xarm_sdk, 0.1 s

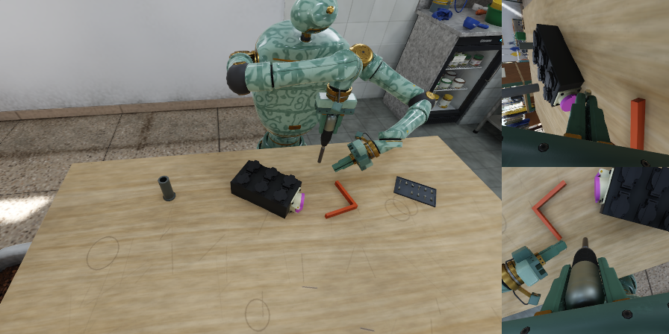R 480 4 282, 1 0 -100, -17 -99 0, 34. L 482 80 93, 4 -83 -55, 17 55 -82, 3. Base. Camera 1116 -328 797, -69 8 -72, 12 99 1
right.set_servo_cartesian([479.7, 4.2, 281.7, -179.7, -0.4, -9.5])
right.set_gripper_position(266)
left.set_servo_cartesian([481.7, 79.5, 93.2, -124.1, 9.3, 176.4])
left.set_gripper_position(24)
base.move(0.0, 0.0, 0.0)

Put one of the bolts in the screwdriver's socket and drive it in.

right.set_servo_cartesian([479.3, 4.2, 282.7, -179.7, -0.4, -9.5])
right.set_gripper_position(189)
left.set_servo_cartesian([480.6, 73.0, 94.8, -119.1, -5.5, 186.7])
left.set_gripper_position(34)
